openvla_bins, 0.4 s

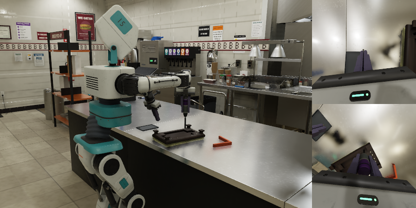R 208 48 1863, 1 98 20, 99 2 -14, 33. L 13 113 1993, 30 80 53, 70 19 -69, 2. Base. Camera 588, 0 -98 -20

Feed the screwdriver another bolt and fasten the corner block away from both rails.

129 129 128 128 128 128 0 136 124 116 151 187 140 0 128 128 128
